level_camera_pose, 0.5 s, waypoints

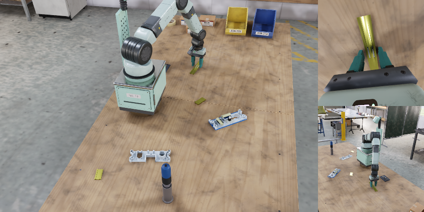R 188 1159 1771, -1 100 0, -89 0 46, 42. Camera 1183, -3 65 76, 100 5 0
R547790693499600500411500546042

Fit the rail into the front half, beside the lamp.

R547792693
